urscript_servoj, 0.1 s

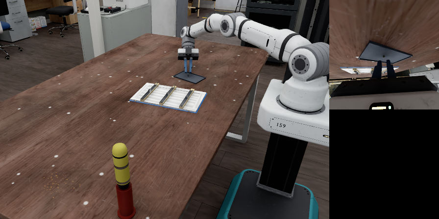R joints 124 79 35 22 106 29, -212 -558 33, 65 31 -70, -43 91 0, 13. Torso joints 463. Base. Camera 1069 -33 603, -76 -40 -51, -46 89 0
servoj([2.1577, 1.3858, 0.6179, 0.3878, 1.8488, 0.5114])
rq_move(225)
set_torso([0.463])
set_base([0.000, 0.000, 0.0000])

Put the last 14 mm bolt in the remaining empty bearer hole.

servoj([2.1575, 1.3889, 0.6175, 0.3874, 1.8463, 0.5105])
